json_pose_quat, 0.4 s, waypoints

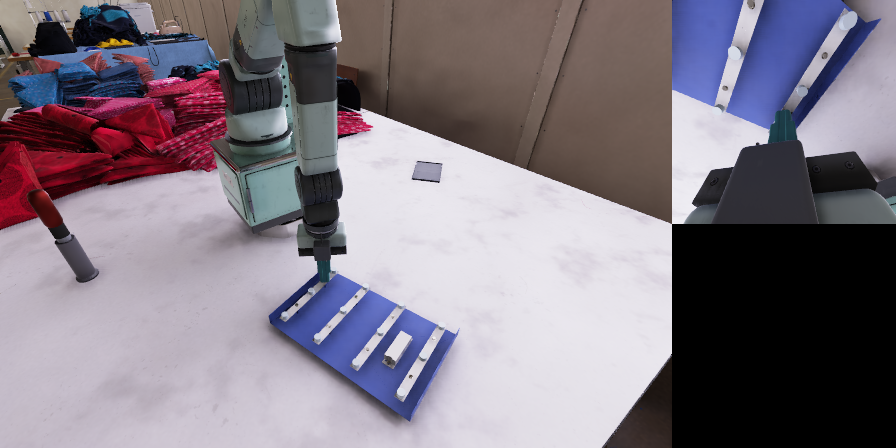R 316 -50 50, 0 0 -100, -53 -85 0, 0. Camera 772 -308 553, -69 44 -58, 56 83 -3
{"arm": {"position": [0.316, -0.050, 0.050], "rotation": [0.001, -0.962, 0.273, 0.000], "gripper": 0.000}}

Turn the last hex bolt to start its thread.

{"arm": {"position": [0.316, -0.050, 0.049]}}
